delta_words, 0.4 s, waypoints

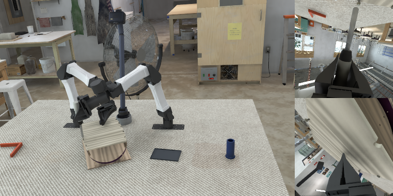R -312 724 1467, 18 68 -71, 30 65 70, 0. L -414 614 1310, -92 27 -29, 30 0 -95, 29. Camera 852, -3 37 93, 100 8 0

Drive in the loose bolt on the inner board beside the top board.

R up 1 tipaway 0 L up 1 close 10
